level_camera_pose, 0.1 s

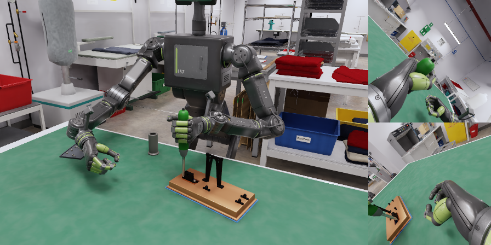R -209 468 836, 91 39 -11, -15 8 -98, 5, tips 17 33 107, 19 61 108, 7 43 74, -10 40 66, -21 39 59. L -60 334 855, -99 -6 -16, -17 14 98, 0, tips 36 -63 103, 20 -36 70, 5 -35 70, -9 -30 67, -21 -29 65. Base. Camera 562, 0 36 93, 100 -1 0
R448617459591539489485508402005t500500500i500500500m500500500r500500500l500500500 L485584464401494484483514598000t500500500i500500500m500500500r500500500l500500500 B500500500

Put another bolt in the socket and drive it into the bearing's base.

R448617459591539489485508402004m500500499l501500499 L485583464401494484484514598000t499497498i502492486m500490486r498488483l500490483
